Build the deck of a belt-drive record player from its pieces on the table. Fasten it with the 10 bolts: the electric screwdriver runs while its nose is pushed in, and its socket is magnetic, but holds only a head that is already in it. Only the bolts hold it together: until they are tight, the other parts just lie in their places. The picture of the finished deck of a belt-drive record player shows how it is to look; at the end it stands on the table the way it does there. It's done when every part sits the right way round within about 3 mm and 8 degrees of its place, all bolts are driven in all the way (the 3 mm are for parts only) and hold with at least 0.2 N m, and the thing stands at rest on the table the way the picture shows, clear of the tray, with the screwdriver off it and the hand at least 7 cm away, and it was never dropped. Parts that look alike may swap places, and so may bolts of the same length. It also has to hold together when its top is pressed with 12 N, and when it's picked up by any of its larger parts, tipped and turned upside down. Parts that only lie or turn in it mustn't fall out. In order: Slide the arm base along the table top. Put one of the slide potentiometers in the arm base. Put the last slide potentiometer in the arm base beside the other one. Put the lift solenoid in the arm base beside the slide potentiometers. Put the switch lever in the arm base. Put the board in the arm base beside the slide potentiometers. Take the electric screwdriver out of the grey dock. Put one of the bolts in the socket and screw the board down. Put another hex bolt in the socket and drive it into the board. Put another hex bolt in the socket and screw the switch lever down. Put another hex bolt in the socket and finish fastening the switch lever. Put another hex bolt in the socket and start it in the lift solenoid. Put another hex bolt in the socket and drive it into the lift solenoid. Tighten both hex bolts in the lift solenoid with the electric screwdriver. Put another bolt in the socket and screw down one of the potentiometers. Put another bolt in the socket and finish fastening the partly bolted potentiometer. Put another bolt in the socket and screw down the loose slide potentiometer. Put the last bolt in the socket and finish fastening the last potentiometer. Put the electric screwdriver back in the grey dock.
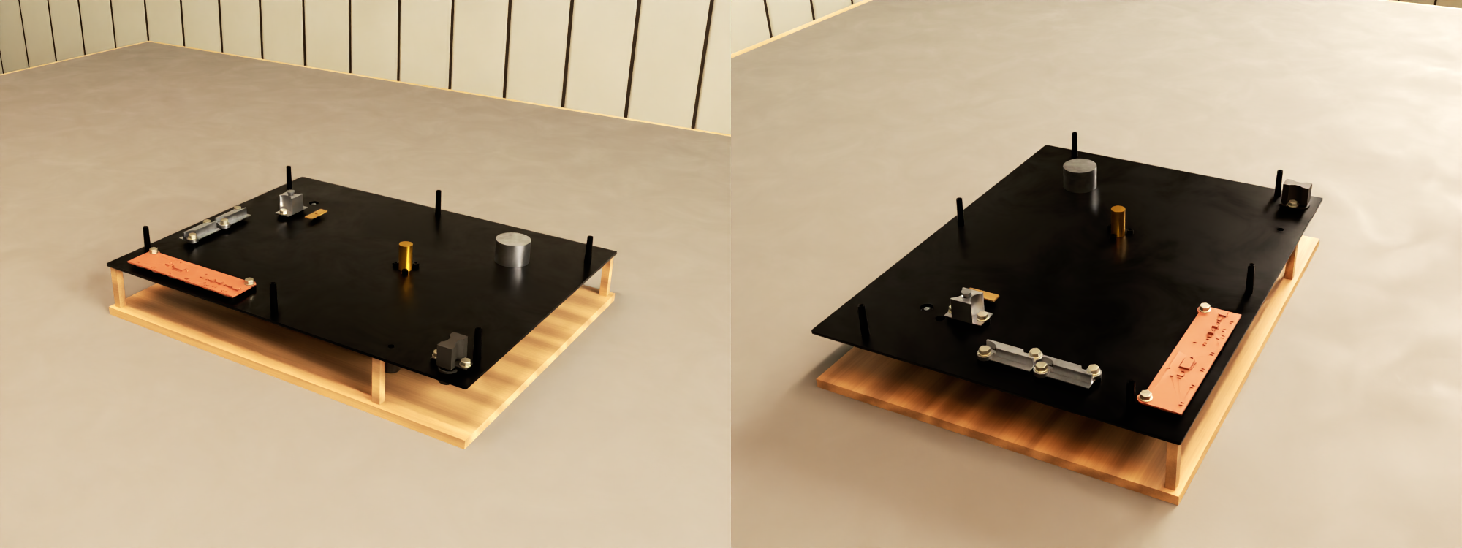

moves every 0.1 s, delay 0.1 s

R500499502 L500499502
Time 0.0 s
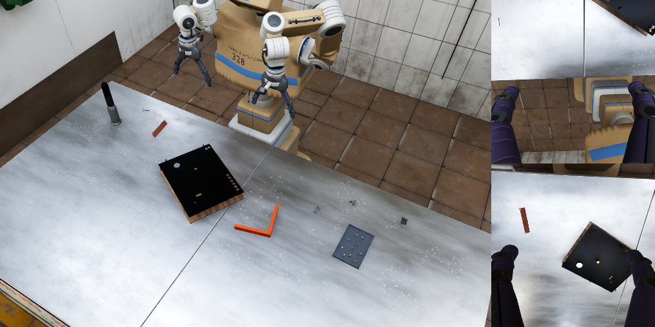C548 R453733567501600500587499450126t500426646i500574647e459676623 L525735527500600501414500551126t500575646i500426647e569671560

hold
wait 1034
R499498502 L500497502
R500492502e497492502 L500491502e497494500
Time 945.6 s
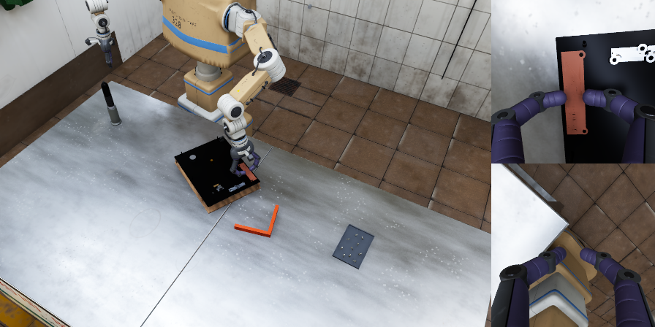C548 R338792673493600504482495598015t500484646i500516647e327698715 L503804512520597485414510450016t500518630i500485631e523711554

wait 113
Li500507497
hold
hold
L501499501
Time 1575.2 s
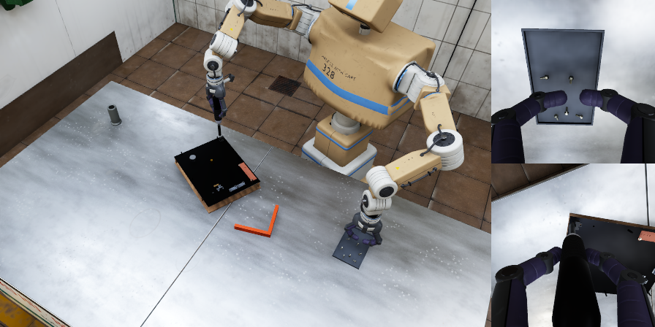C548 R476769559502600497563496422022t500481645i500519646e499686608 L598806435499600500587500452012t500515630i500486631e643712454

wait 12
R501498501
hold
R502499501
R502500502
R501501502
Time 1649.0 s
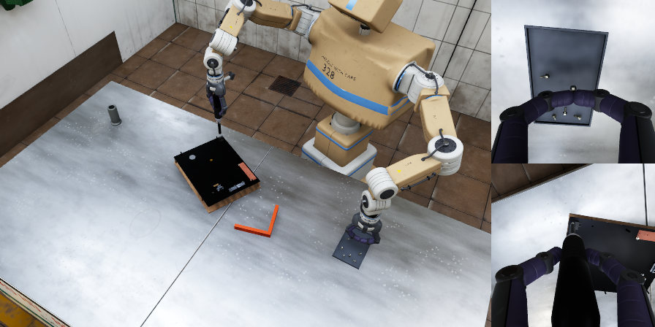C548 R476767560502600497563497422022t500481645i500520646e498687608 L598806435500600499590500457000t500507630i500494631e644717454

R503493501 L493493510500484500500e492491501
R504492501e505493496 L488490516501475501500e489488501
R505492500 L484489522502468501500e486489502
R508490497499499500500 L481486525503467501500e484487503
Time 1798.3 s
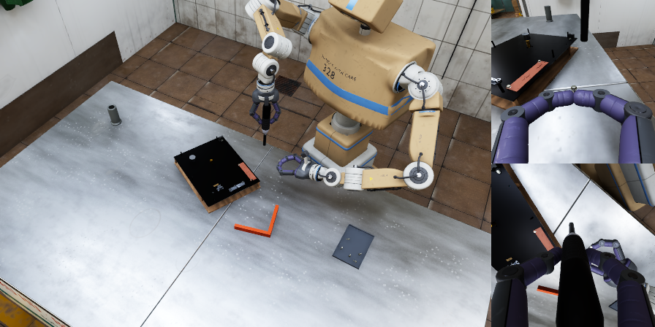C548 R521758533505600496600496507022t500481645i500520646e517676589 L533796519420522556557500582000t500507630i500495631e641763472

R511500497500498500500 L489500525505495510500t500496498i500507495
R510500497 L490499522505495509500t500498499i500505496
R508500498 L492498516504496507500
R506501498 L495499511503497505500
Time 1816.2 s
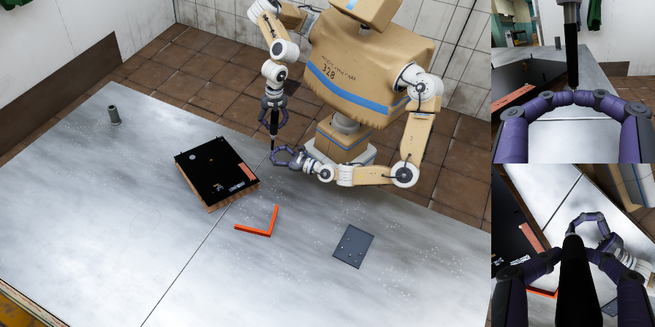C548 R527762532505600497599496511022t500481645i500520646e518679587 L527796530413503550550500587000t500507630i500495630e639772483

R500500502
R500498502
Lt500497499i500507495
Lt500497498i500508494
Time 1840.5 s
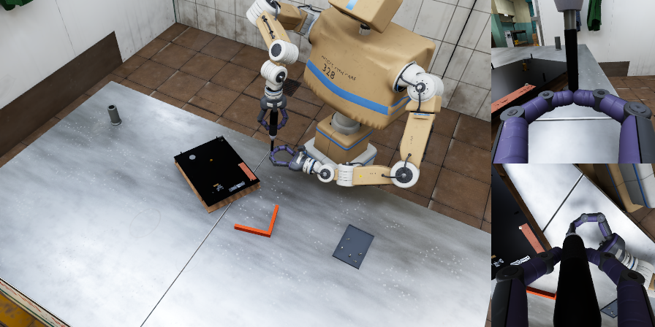C548 R527763532505600497599496511022t500481645i500520646e518679587 L527796530413503550550500587000t500508630i500494631e639772483

Lt500504500i500494500
Lt500502500
hold
hold
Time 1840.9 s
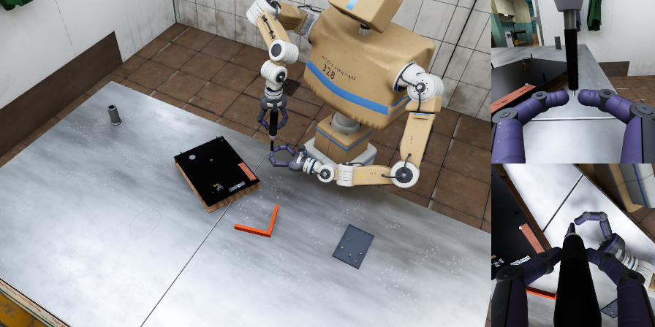C548 R527763532505600497599496511022t500481645i500520646e518679587 L527796530413503550550500587009t500513630i500487631e639772483

hold
hold
R500496501
R501494501 L501499501
R502490501 L503499500
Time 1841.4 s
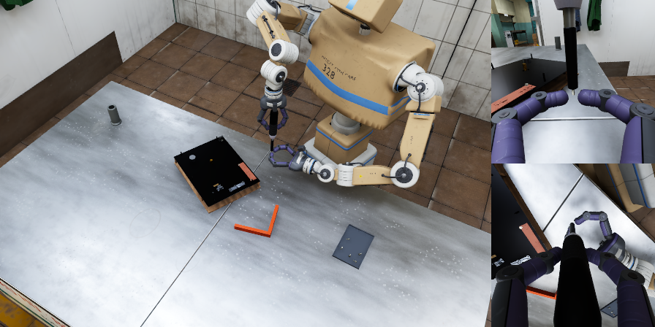C548 R526762532505600497599496511022t500481645i500520646e518679587 L527796530413503550550500587009t500513630i500487631e639772483

R500489503 L504496499499500500500
R496492506499500501500 L503488498497500500500
R493495508 L505485493492501500500
R491496509499500501500 L513488483481502500500
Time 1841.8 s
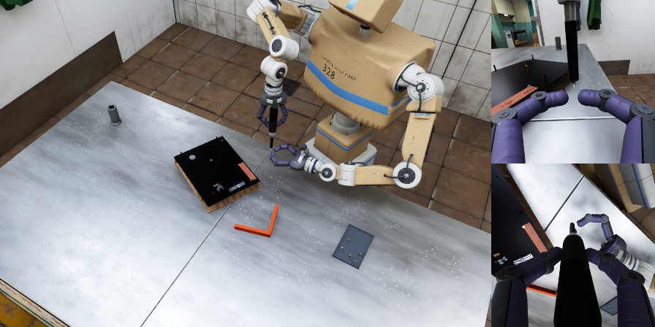C548 R525759533504600496599497511022t500481645i500520646e517677589 L528793529413506550550505586009t500513630i500487631e641770480

R490496510499500502500 L521493474471503500500
R489495512499500502500 L525496470466505500500
R487493514498500503500 L526497468464508500500t500501500i500499500
R486493516498500503500 L526497467464510500500
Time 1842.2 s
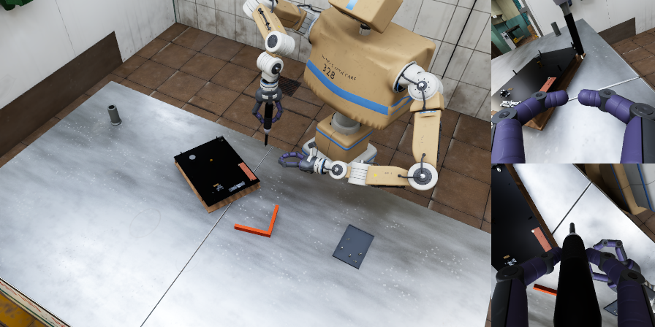C548 R520758537501600494599500511022t500481645i500520646e514676594 L538792516417528548555543571009t500514630i500487631e648757467

R485494516499501503500 L526496466464512499500e511459476
R486495515499501502500 L524496468466514498500
R486494515499500502500 L524495468466516498500
R486494515498500503500 L525496468467518498500
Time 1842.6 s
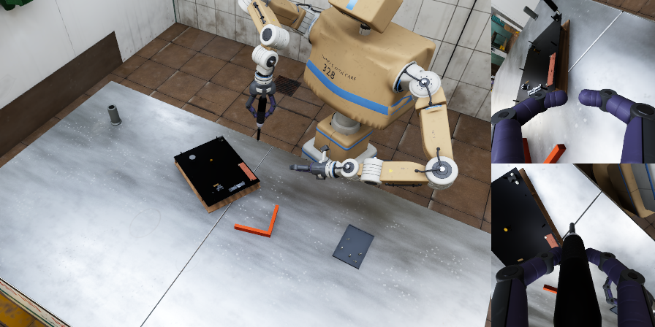C548 R514756543497600492599504510022t500481645i500520646e510674601 L548791501425551542565570530011t500514630i500486631e653741458

R486494515498500503500 L526497469468520497500
R486495515499500503500e495496515 L526498469469521496500
R485495515499500503500 L526498467470523495500
R486495514499500502500 L524498467472524494500
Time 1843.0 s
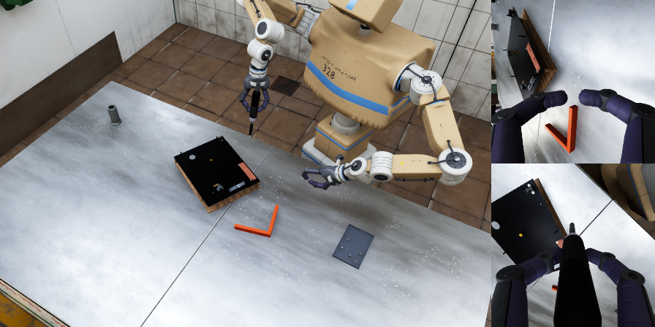C548 R508755549493599490599509510022t500481645i500520646e507673608 L560791486439571535568570477011t500514630i500486631e656730455

R486495515498500502500 L523497466473526494500
R486496515498500503500 L523498469474527493500e488476496
R486496515498501503500 L525498470475528492500
R486495515499501503500 L525497469477529491500
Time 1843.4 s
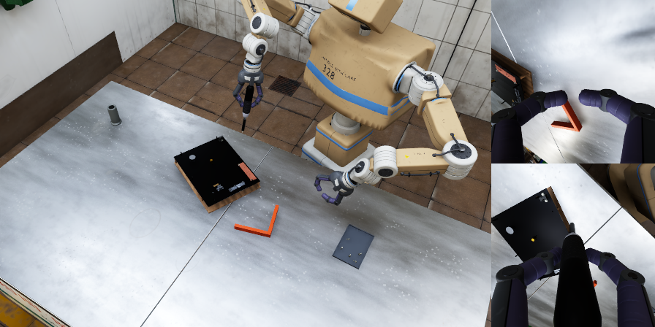C548 R501754555489599487599512509022t500481645i500520646e504673616 L570791471456587525554547430011t500514630i500486631e654720454

R486494515499500503500 L525497468479530490500
R486495516498500503500e495498516 L524499468481531489500
R486495516 L524500468482532488500
R487494515499500502500 L523499468484532487500e474475502
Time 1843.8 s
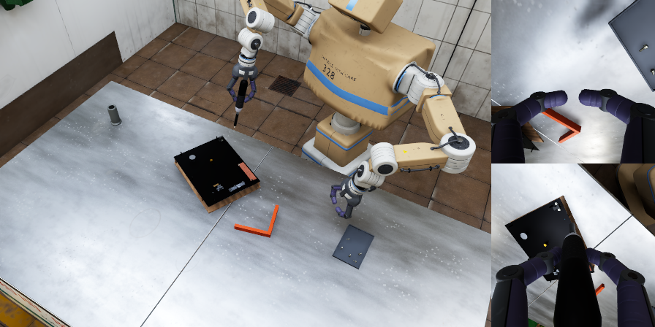C548 R495752561485598485598516509022t500481645i500520646e502672623 L580791457477596513519518404011t500514630i500486631e648713454

R487494514499500503500e498500514 L522502468486530487500e473474504
R487495513498500503500 L518507472489527488500
R488497513499500502500 L515517480492521490500
R490494510499500502500 L507524487495513493500
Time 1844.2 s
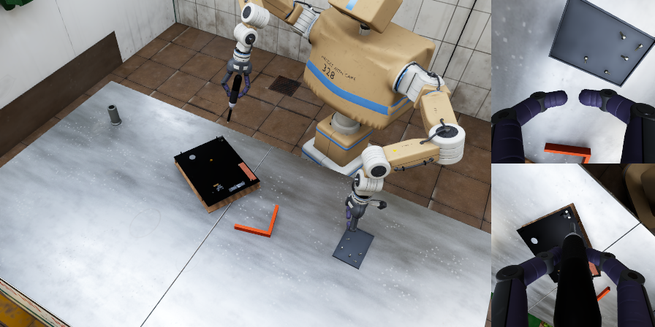C548 R489751566482597483598520509022t500481645i500520646e502673630 L588795444496600503482502402011t500514630i500486631e640707455

R493496508499501502500 L503530494497507496500
R495497507 L502525498
R496497506499500501500 L501516501
hold
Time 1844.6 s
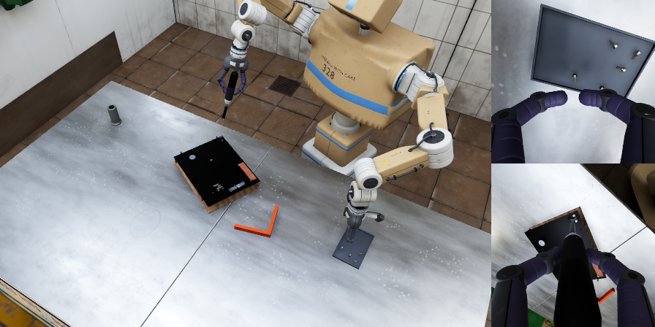C548 R486750569480596482597522508022t500481645i500520646e501673633 L589806443500600501476501403011t500514630i500486631e636712455

hold
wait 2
L501499501
hold
hold
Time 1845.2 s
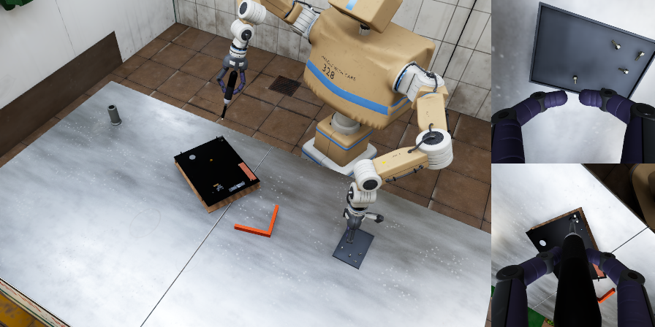C548 R486750569480596482597522508022t500481645i500520646e501673634 L589806443500600501476500403011t500514630i500486631e636712455

hold
hold
hold
hold
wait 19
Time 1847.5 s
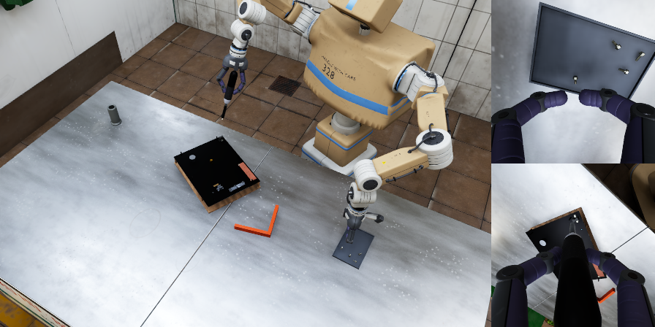C548 R486750569480596482597522508022t500481645i500520646e501673634 L589806443500600501476500403011t500514630i500486631e636712455

hold
hold
hold
hold
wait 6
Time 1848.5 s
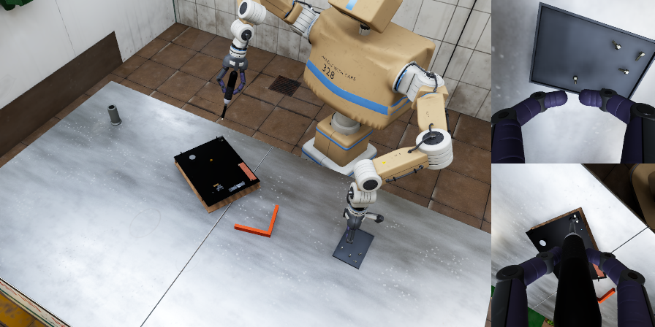C548 R486750569480596482597522508022t500481645i500520646e501673634 L589806443500600501476500403011t500514630i500486631e636712455

hold
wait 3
L501501501
L501506500
L501510500t500499500i500501500
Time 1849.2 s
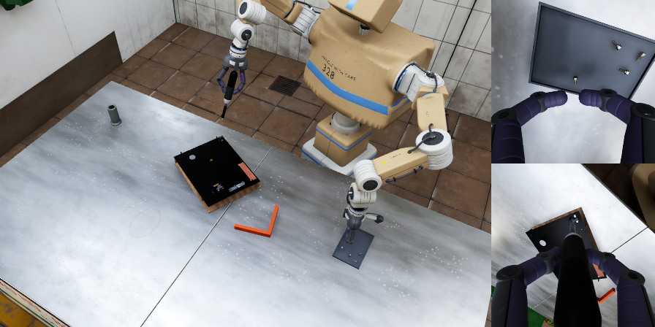C548 R486750569480596482597522508022t500481645i500520646e501673634 L589808442500600500476500403011t500514630i500486631e636713455

L501513502
L501512502
L501509501
L501504501
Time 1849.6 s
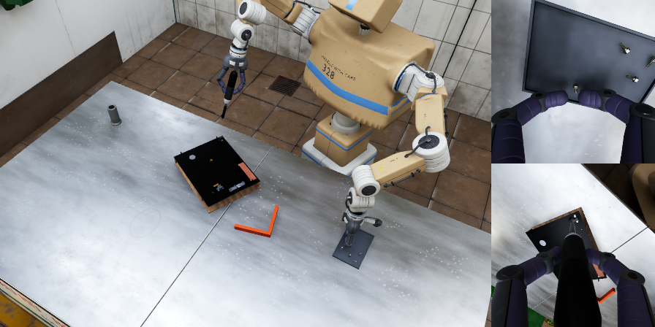C548 R486750569480596482597522508022t500481645i500520646e501673634 L589813443500600501476501403009t500513630i500487631e635716456

hold
L501499501
hold
hold
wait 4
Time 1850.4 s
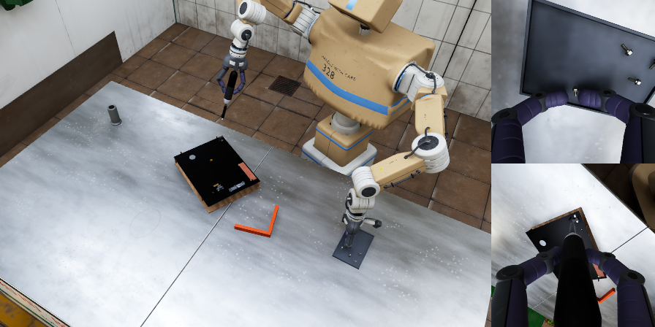C548 R486750569480596482597522508022t500481645i500520646e501673634 L589814443500600501476500403009t500513630i500487631e635717456

hold
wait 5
L500499500
L500499499
hold
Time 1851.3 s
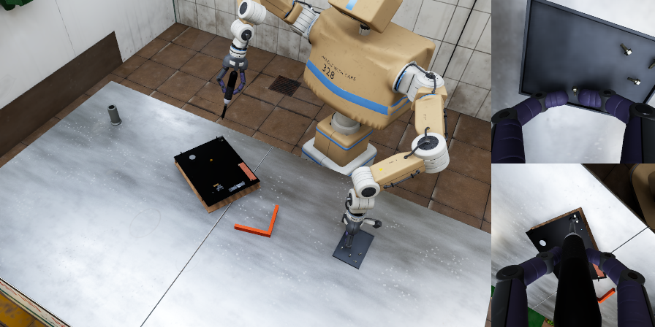C548 R486750569480596482597522508022t500481645i500520646e501673634 L589814442500600501476500403009t500513630i500487631e634717456

hold
hold
hold
hold
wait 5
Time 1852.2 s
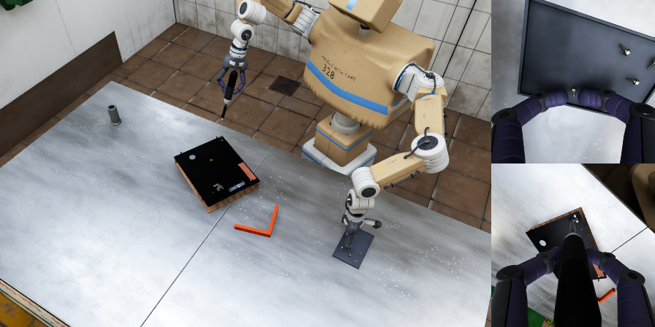C548 R486750569480596482597522508022t500481645i500520646e501673634 L589814442500600501476500403009t500513630i500487631e634717456

L500498501
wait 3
L501499501
L501500500
L501501500
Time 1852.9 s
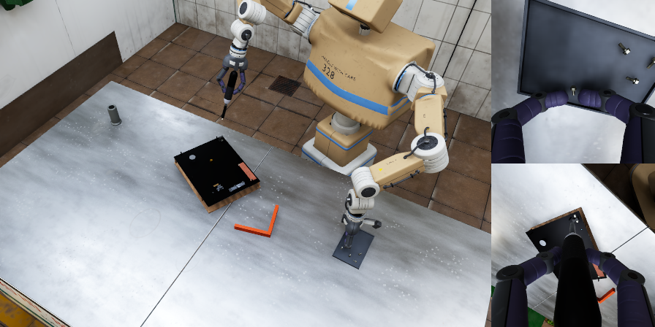C548 R486750569480596482597522508022t500481645i500520646e501673634 L589814442500600500476500403009t500513630i500487631e634717456

L501502501
hold
L501498501
hold
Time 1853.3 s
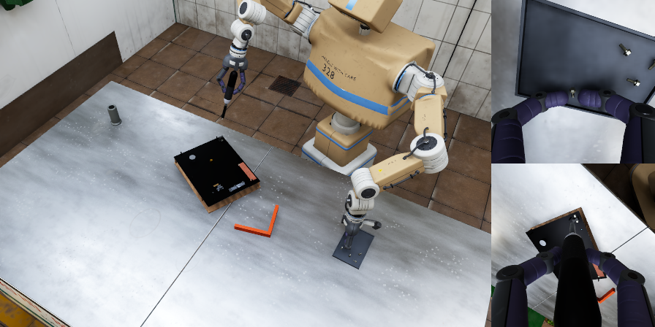C548 R486750569480596482597522508022t500481645i500520646e501673634 L589815442500600500476500403009t500513630i500487631e634717456

hold
hold
hold
hold
hold
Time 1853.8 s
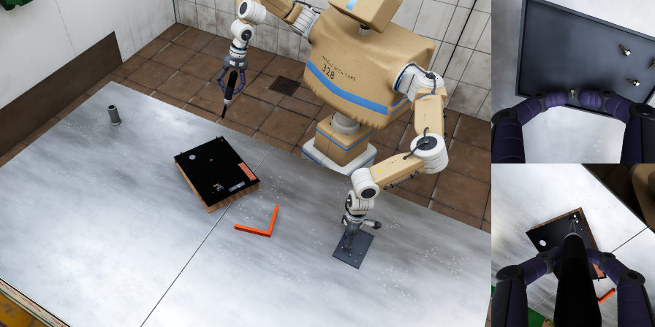C548 R486750569480596482597522508022t500481645i500520646e501673634 L589814442500600501476500403009t500513630i500487631e634717456

hold
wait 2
Lt500495500i500505500
hold
Li500505500
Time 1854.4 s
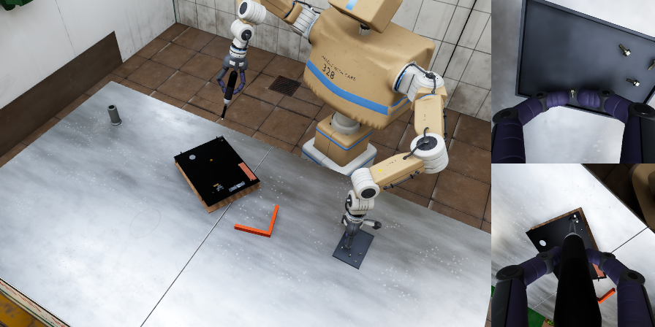C548 R486750569480596482597522508022t500481645i500520646e501673634 L589814442500600501476500403002t500510630i500490631e634717456

Lt500496500i500505500
L500499502t500496500i500504500
Lt500500499i500502499
L501500501t500500498i500503497
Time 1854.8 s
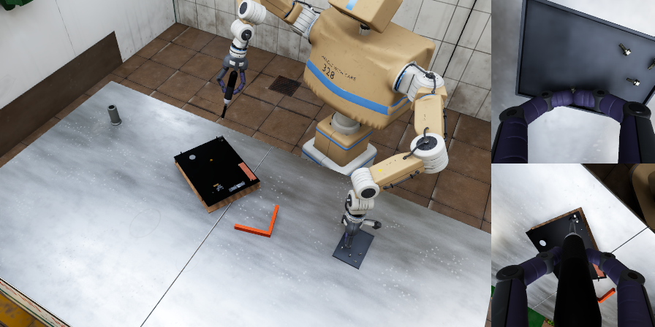C548 R486750569480596482597522508022t500481645i500520646e501673634 L588814442500600500476500403000t500507631i500493631e634717456

hold
L501499501t500498499i500503499
hold
hold
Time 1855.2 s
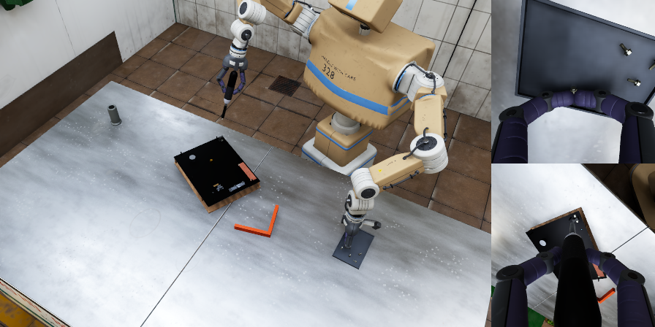C548 R486750569480596482597522508022t500481645i500520646e501673634 L589815442500600500476500403000t500508630i500494630e634717456

hold
hold
hold
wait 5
Le503518500
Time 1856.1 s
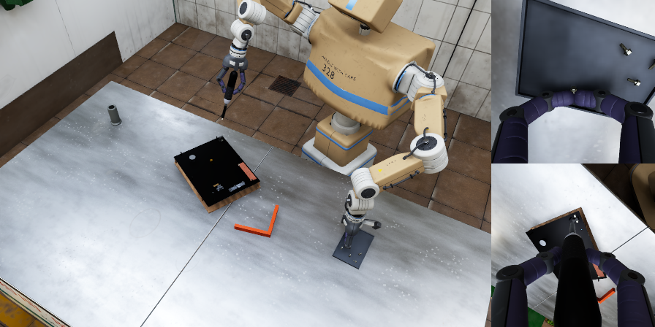C548 R486750569480596482597522508022t500481645i500520646e501673634 L589815442500600500476500403000t500508630i500494630e634717456

hold
hold
hold
L501498501t500497499i500504498
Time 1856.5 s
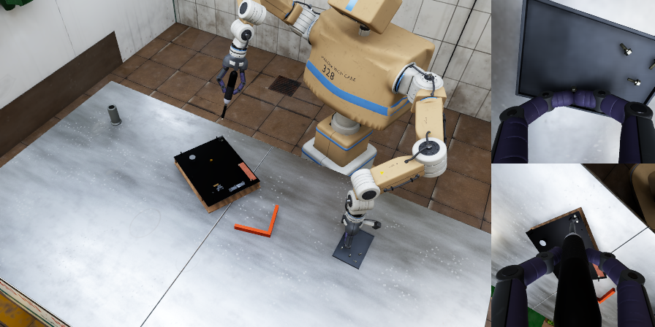C548 R486750569479596482597522508022t500481645i500520646e501674634 L589815442500600500476500403000t500508630i500494631e635721455

L501489501t500495497i500507496
L502480501i500508495
L502477501t500495497e500483500
L501481501
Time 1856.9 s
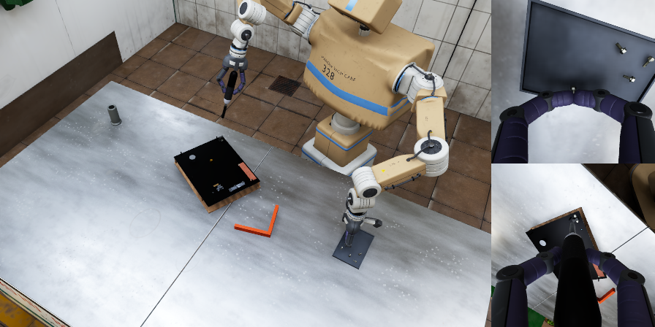C548 R486750569480596482597522508022t500481645i500520646e501673634 L589810442500600500476500403000t500508630i500494631e637717455

L500488501e496488501
hold
hold
hold
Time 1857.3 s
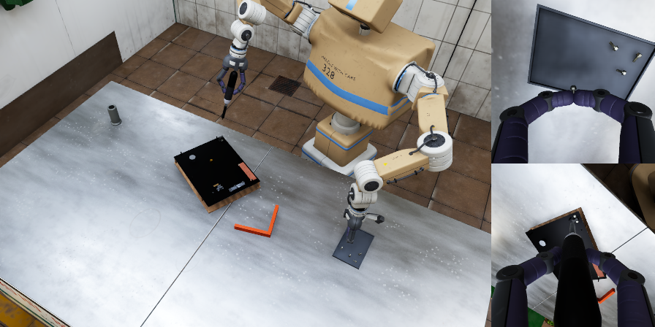C548 R486750569480596482597522508022t500481645i500520646e501673634 L589806442500600500476500403000t500507630i500494631e637714455

hold
hold
L501498501
hold
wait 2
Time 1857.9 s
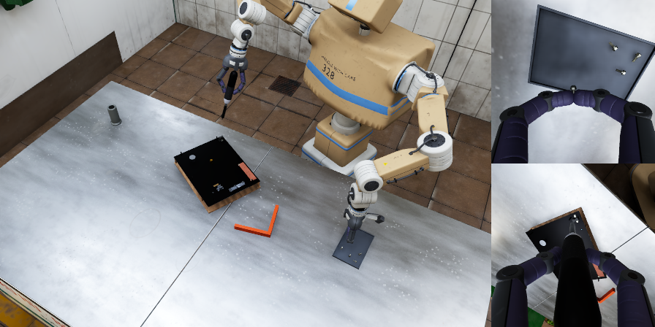C548 R486750569480596482597522508022t500481645i500520646e501673634 L589806442500600501476500403000t500507630i500494631e637714455

hold
hold
hold
hold
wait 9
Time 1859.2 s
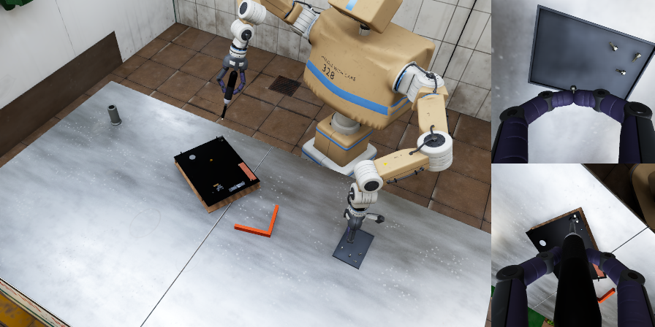C548 R486750569480596482597522508022t500481645i500520646e501673634 L589806442500600501476500403000t500507630i500494631e637714455

hold
hold
hold
hold
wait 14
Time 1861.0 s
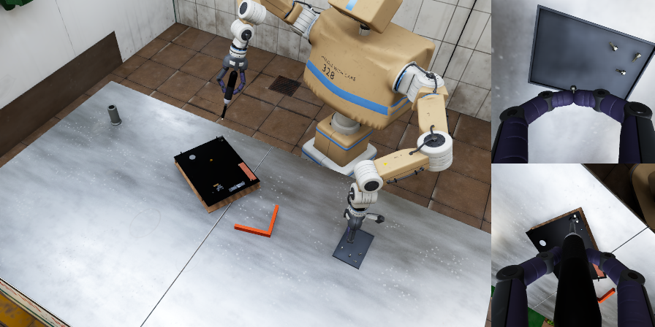C548 R486750569480596482597522508022t500481645i500520646e501673634 L589806442500600501476500403000t500507630i500494631e637714455

hold
hold
hold
hold
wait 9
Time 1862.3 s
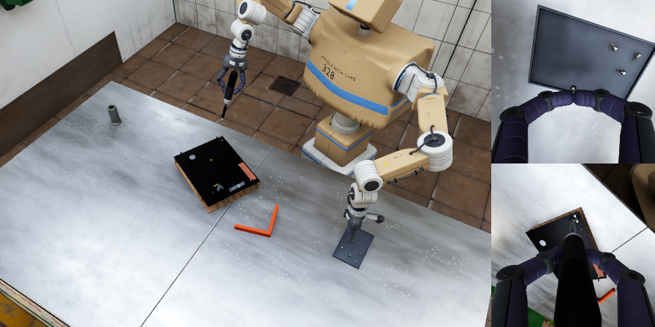C548 R486750569480596482597522508022t500481645i500520646e501673634 L589806442500600501476500403000t500507630i500494631e637714455

hold
hold
hold
hold
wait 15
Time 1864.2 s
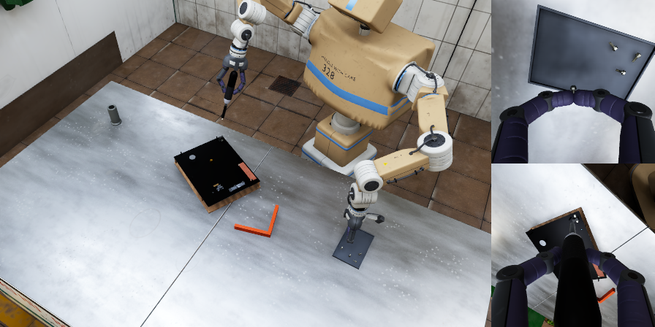C548 R486750569480596482597522508022t500481645i500520646e501673634 L589806442500600501476500403000t500507630i500494631e637714455

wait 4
L501494501
L501487501
L500477501e499484501
Re499500498 L500468501e498474502
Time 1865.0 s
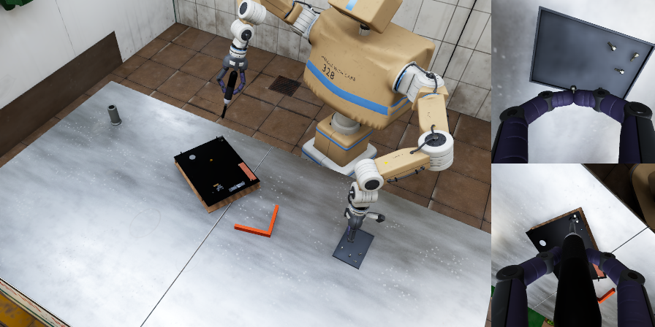C548 R486750569480596482597522508022t500481645i500520646e501674634 L589803442500600500476500403000t500507630i500494631e637711455

L501468501
L500476501
L501488502
hold
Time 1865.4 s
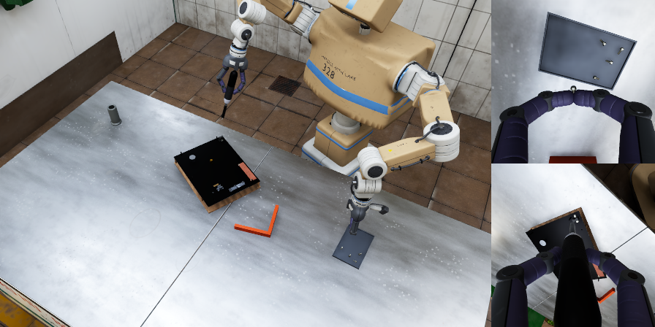C548 R486750569480596482597522508022t500481645i500520646e501673633 L589792442500600500476500403000t500507630i500494631e638704456

hold
hold
hold
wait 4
B500499505
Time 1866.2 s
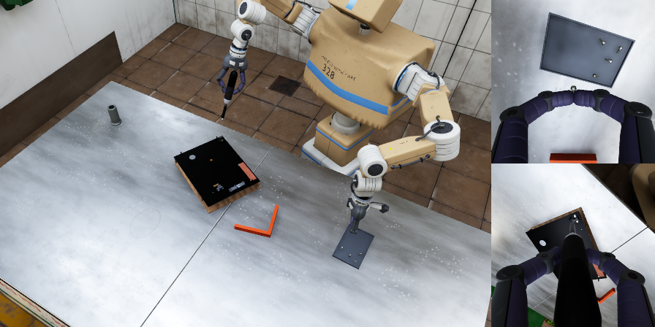C548 R486750569480596482597522508022t500481645i500520646e501673634 L589791442500600501476500403000t500507630i500494631e638704456

B500498517
B500496530
B501494543
B501492555
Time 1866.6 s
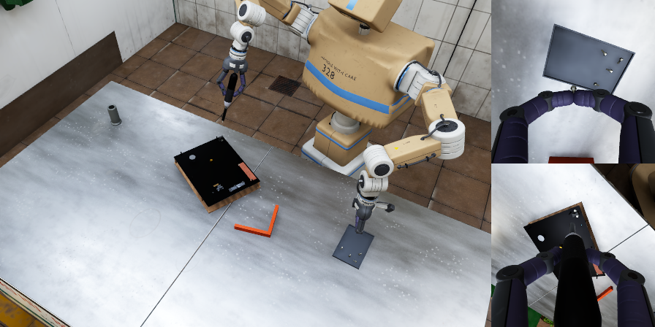C548 R486750562481596480597522514022t500481645i500520646e496673626 L597791442500600500482500402000t500507630i500494631e647704459

B501490565
B501490570
B501489576
B501489575
